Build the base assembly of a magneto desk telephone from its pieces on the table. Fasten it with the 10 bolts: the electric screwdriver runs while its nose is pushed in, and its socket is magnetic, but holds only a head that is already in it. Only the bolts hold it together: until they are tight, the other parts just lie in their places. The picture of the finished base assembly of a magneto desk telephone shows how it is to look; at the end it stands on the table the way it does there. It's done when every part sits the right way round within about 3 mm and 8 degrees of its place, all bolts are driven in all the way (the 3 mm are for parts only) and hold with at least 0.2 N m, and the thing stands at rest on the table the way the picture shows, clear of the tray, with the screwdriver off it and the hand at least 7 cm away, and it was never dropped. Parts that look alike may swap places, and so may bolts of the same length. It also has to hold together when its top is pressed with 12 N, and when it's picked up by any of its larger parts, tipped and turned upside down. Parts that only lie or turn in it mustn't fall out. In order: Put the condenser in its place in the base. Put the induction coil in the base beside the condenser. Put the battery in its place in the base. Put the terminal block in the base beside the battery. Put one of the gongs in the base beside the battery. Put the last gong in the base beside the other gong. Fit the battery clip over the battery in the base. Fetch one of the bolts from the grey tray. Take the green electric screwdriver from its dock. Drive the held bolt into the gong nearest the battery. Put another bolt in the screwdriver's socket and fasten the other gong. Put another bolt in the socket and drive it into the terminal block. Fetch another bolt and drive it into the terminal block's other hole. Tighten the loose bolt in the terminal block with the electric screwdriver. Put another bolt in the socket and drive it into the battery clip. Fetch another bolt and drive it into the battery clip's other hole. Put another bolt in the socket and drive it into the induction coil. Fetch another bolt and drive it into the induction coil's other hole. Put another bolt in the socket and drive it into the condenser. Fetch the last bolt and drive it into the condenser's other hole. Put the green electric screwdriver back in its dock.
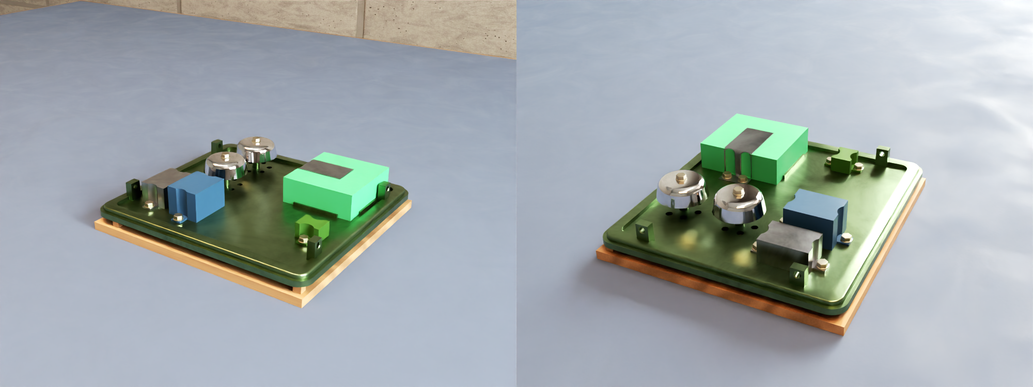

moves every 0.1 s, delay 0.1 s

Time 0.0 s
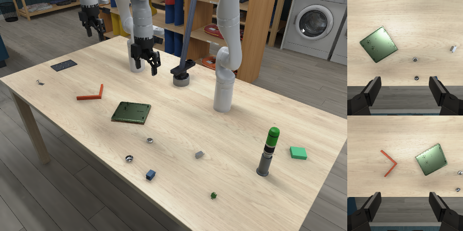C538 R410617551500600501575500434085e422534629 L473631496500600500575500434085e546535518

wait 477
L503502497500497500500
L507506493500492500495
L514511486500484500500
L519515481500477500490
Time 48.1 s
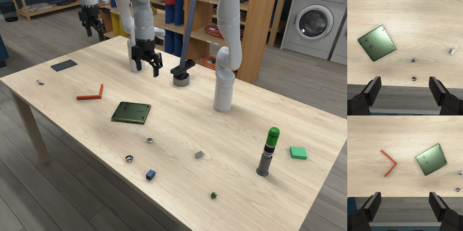C538 R410617551500600501575500434085e422534629 L475633494501600500581500441085e546535519

L524518476500472500500
L527520473500469501496
L529522471500467501500
L529522471500467500495
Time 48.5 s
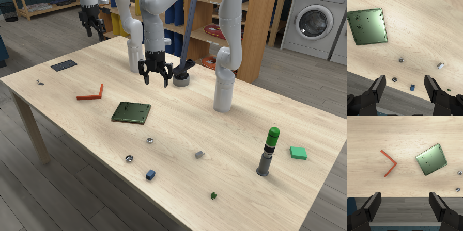C538 R410617551500600501575500434085e422534629 L485641484500600500598500479071e549534519

L528522471500467500500
L528522471500467500495
L528522472500467500500
L528522472499468500495
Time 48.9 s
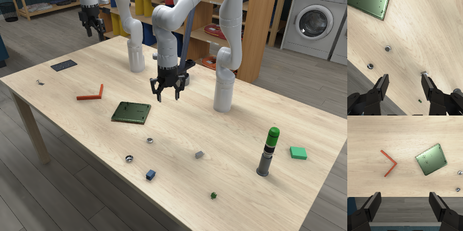C538 R410617551500600501575500434085e422534629 L497651472501600501596499528061e550534517

L528522472499468500500
L529522471500467500495
L529521472500467500500
L530521472499467500495
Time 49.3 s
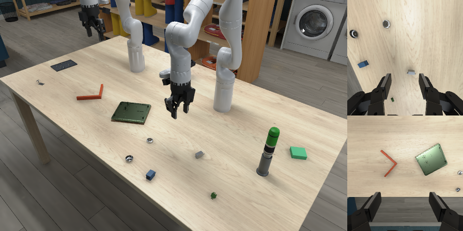C538 R410617551500600501575500434085e422534629 L509660460500600501572499569052e548536511

L530522472499467500500
L529523472499468500495
L528523472500468500500
L528522472500467500495
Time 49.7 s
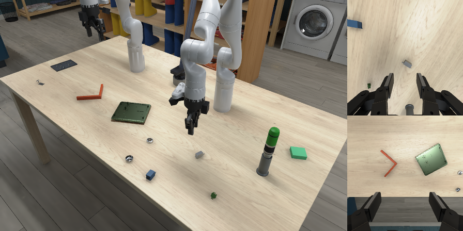C538 R410617551500600501575500434085e422534629 L521670448500600501532499595043e546539503

L529522471499467500500
L528522471499468500492
L527521472499469500500e493514475
L525520474499470500500
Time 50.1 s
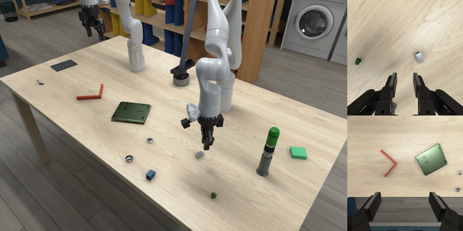C538 R410617551500600501575500434085e422534629 L531678437500600501489499599031e544544492

L522518479499475500500
L518514482499480500500
L512509487500486500500
L508507492500490500500
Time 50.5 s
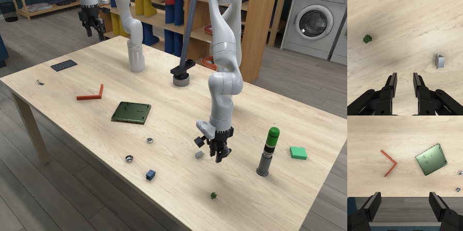C538 R410617551500600501575500434085e422534629 L541686427500600500451500587031e542550483

L504504496
L502502499500498500500
hold
hold
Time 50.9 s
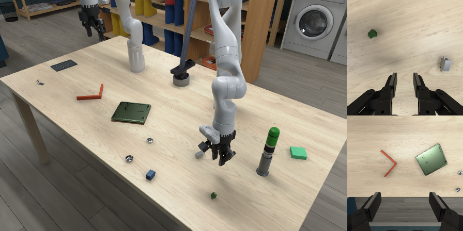C538 R410617551500600501575500434085e422534629 L543687425500600501445500583031e542552480

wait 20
L499500501
L496500506
L492499513
L486498521
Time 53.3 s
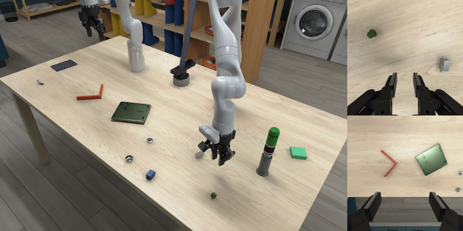C538 R410617551500600501575500434085e422534629 L542687426500600501445500583031e542551481

L481498528499500500500
L477498535
L476500537
L479507533
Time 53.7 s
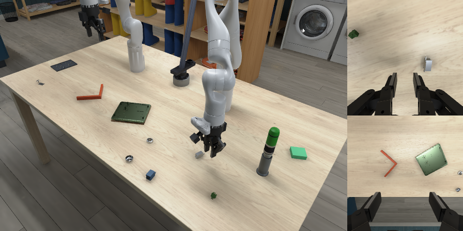C538 R410617551500600501575500434085e422534629 L535687438500600500445500584031e539547489

L484516526
L490521515
L495521507
L499515501
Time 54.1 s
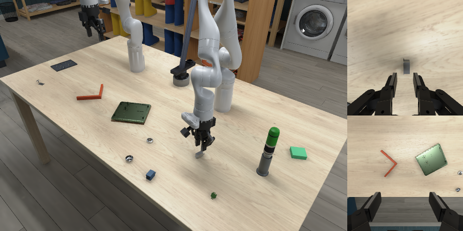C538 R410617551500600501575500434085e422534629 L528692449500600500445500584031e535547492

L501510501e495505493
L501505499
hold
hold
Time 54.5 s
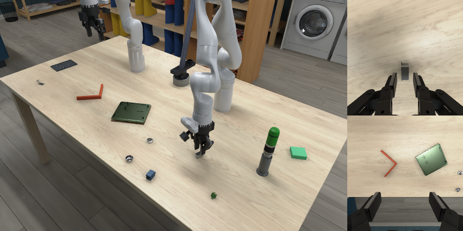C538 R410617551500600501575500434085e422534629 L527697449500600500445500584031e533549488

hold
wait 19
L499501500
L499505500
L499509500
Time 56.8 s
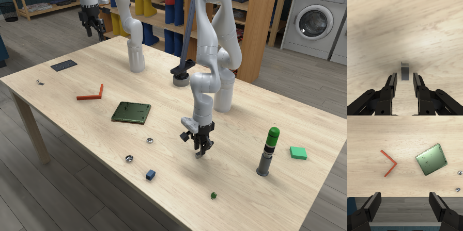C538 R410617551500600501575500434085e422534629 L527697449500600500445500583031e533549488

L500510500
L500509500
L501507500
L500505499
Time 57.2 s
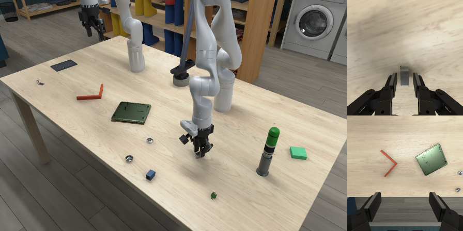C538 R410617551500600501575500434085e422534629 L527701449500600500445500584031e532552485

hold
L500501500500500500469
hold
hold
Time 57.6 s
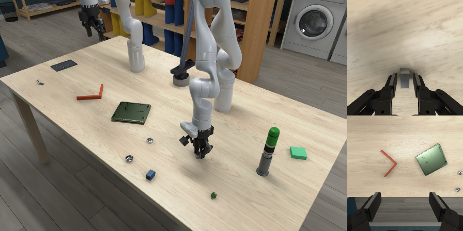C538 R410617551500600501575500434085e422534629 L527702449500600500445500584031e532552484

hold
hold
hold
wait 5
Le514498494
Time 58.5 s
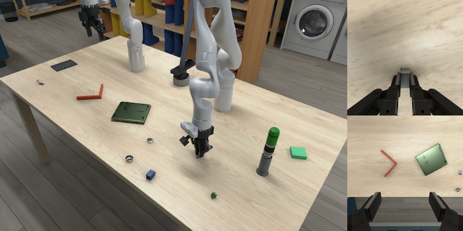C538 R410617551500600501575500434085e422534629 L527702449500600500445500584015e532552484

hold
hold
hold
L500500500
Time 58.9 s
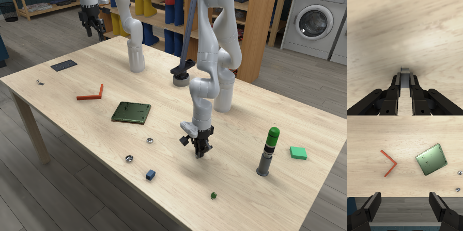C538 R410617551500600501575500434085e422534629 L527702449500600500445500584015e535552483

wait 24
R501501499500499500500 L500498500
R502502496499497502500 L500491500
R504504493498494503500 L497481501500500501500
R506505490498491504500 L491472504502501503500
R507507487498489506493 L482469509504502505500
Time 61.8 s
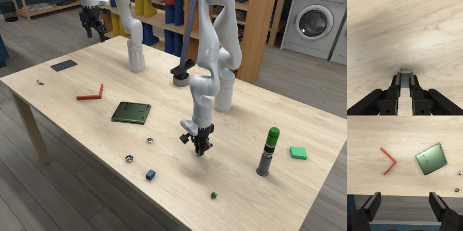C538 R411618550498600499578501438085e422534629 L527699449499600500445500584015e537550486

R509509484497487507500 L470472514507504509500
R511510482496485508489 L459478519509505513500
R512511481495483509500 L454482522510505515500
R512511479495482509495 L453482522511505516500
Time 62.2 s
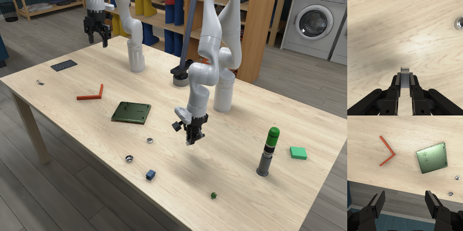C538 R414621544491599496587506451074e423535627 L518688453490599506449490585015e543545491

R512511478495482509500 L453483522511505516500
R512511477494481510496 L452483521511505516500
R513512478494481510500 L452483522511506516500
R514511478495481509496 L453482522511506516500
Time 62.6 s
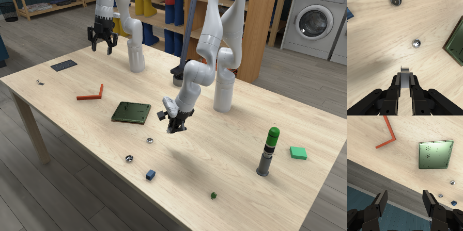C538 R419627534479596484596517477066e424535624 L496680464469592524462465585015e548546488

R512511478495482509500 L453483522511505516500e501512480
R512511477494481510495 L453483522511505516500
R513512477494481510500 L452482521511505516500
R514512478495481509496 L453482521511505516500
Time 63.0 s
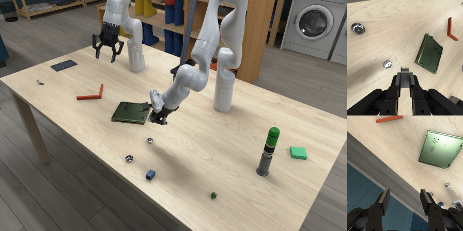C538 R425632525473591470596529502058e425535621 L476672473453579540478446581015e548550481

R513512478495482509500 L453482522511505516500
R513511478495482509491 L454482522510505516500
R512511479495482509500 L454482521510505516500
R511512479495483509500 L456482521511505515500
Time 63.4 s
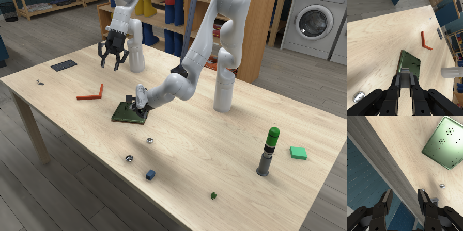C538 R430637515471585457587542525046e425537616 L457664482441560554498432573015e546558471

R509513479495485508500 L459484519510504514500
R507513481496488506500 L464485517509504513500
R502513484497492504500 L470488514507503511500
R500512487498495502500 L477491511505502508500
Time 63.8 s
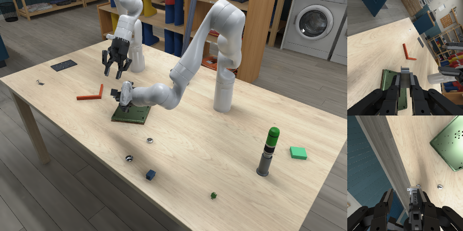C538 R434642508472580447576552539046e426539611 L442658489436542564515425564015e541569461

R497513490499497501500 L485494507504501505500
R498510492 L491496504503501503500
R497508494 L496498502
R497504496 L498499502500500501500
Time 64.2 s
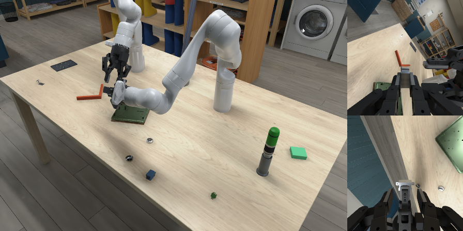C538 R434647502474578443571555543046e425541606 L433654493434531569525422558015e538575457

R498502498
hold
R500500500
hold
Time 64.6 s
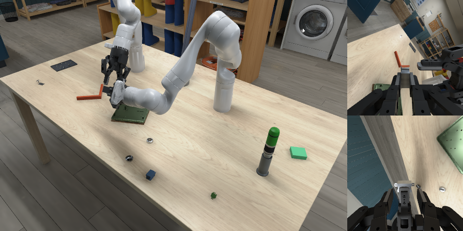C538 R433649501474578443571555543046e425541604 L432654494434530569526423558015e538575457

hold
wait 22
R499503498
R497507495
R496509494
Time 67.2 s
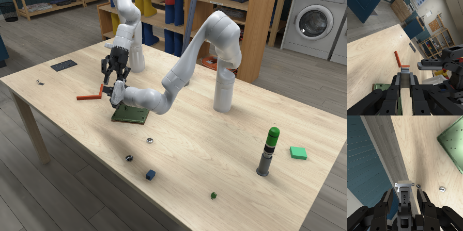C538 R433649501474578443571556543046e425541604 L432654493434530569525423558015e538575457

R497507494
R498505495
R498505497
R498504498
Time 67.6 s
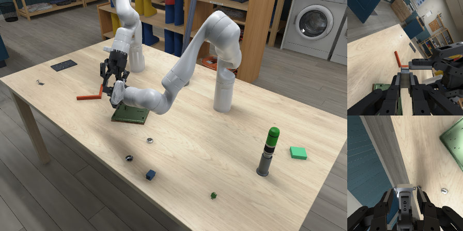C538 R432652498474578443571555543046e424543601 L432654494434530569525423558015e538575457

R500502499500500501460
R500501499500500501460
R501500499500500500460
R499500500500500500466
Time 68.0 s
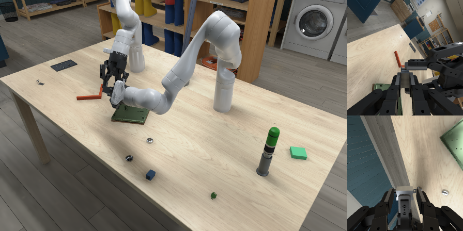C538 R432653498473578443571556543044e424544599 L432654493434530569525423558015e538575457

hold
hold
R500500500
hold
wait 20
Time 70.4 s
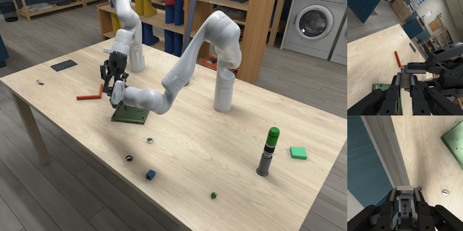C538 R432653498473577443571556543030e424544599 L432654494434530569525423558015e538575457

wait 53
L500500500500500500514
hold
hold
hold
hold
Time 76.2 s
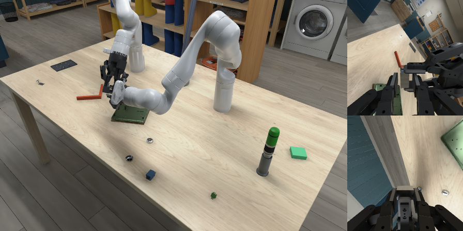C538 R431653498473578443571556543030e424544599 L432654494434530569525423558029e538575457

hold
L503499497
L508497492
L516493482
L524491474499500499500
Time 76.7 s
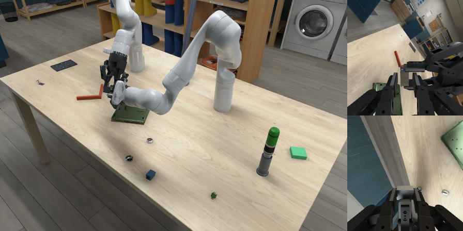C538 R431653497473578443571556543030e424544599 L434653492434530569525423558029e539575457

L530495466498497495500
L532505462496493489500
R501498502500501499500 L533514458495490484500
R503494507500503499500 L533518457493489482500
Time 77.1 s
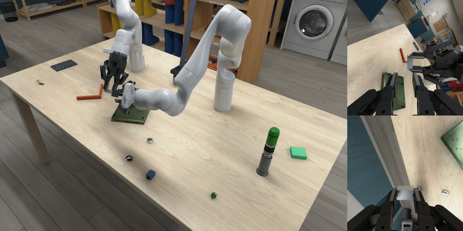C538 R431653498473578443571556543030e424544599 L445652479433537564516423562029e547569459

R503495509500509497500 L533520456493489481500
R502503509500516494500 L532521457493488480500
R499511508500523491500 L532523457492488480500
R498515508500527490500 L532522458492488480500
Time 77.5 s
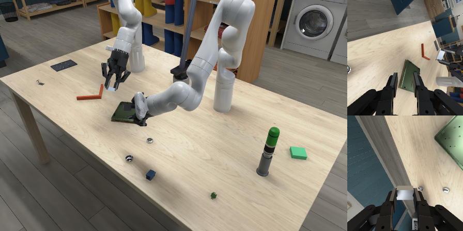C538 R432652501470579446579552533030e426543600 L459661461437560549485429568029e549561466

R499516509500528489500 L533521458492488479508
R499516509500529489500 L533521458492488479500
R499516509499529489500 L532520458492488480500
R499516509500529489500 L533521458492488480500e476500509
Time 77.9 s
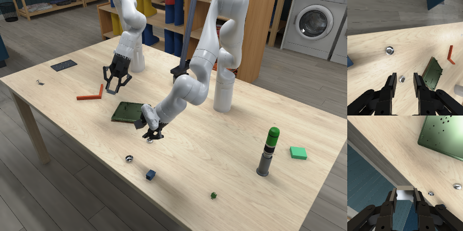C538 R432659504464584459592538497030e429546594 L473669443450581531454445570038e545557472

R499517509500529489500 L532521458492488480500
R500515509500529489500 L532521458492488479500
R500516509500529489500 L531521459492488480500
R500516509499529489500 L529520462492489481500
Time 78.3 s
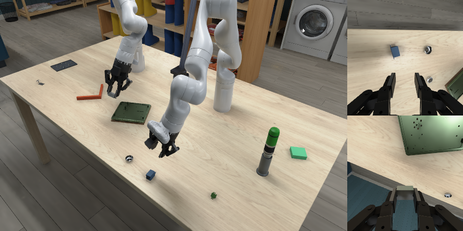C538 R432665508464590475587523458030e431550587 L487678425472595515429469564037e536559474

R499516509499529489500 L526518466493491483500
R499515509500529488500 L520514473495493486500
R499515509500529488500 L515510480496494490500
R499515508499529488500 L511508487497496493500
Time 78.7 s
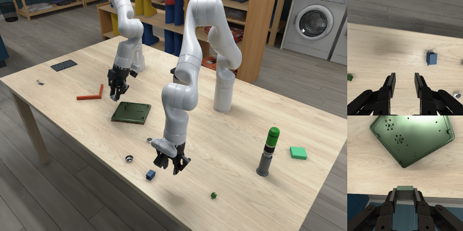C538 R432672512471595488564510424030e429553583 L499685410493600504417492555037e526565472

R500516509499529488500 L506505492498498495500
R500515508500529488500
R500515508500528489500
R500515509500528489500
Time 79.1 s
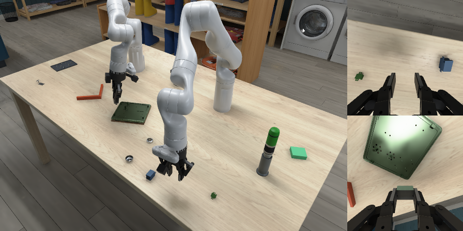C538 R432678515484599497527501404030e425556580 L502687407500600501414500551037e522568471

R500520509499526489500
R501526506499522491500
R501530505500515494500
R500529503500508497500
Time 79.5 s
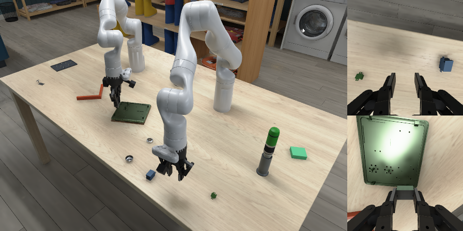C538 R432687518498600500490500401030e419558579 L502687407500600501414500551037e522568471

R499522501
R500516501
R501508499
hold
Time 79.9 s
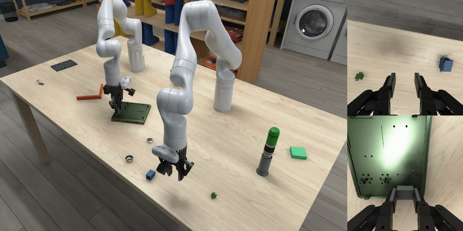C538 R432697519501600500482500402030e418563575 L502687407500600501414500551037e522568471

hold
hold
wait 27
R499501500
hold
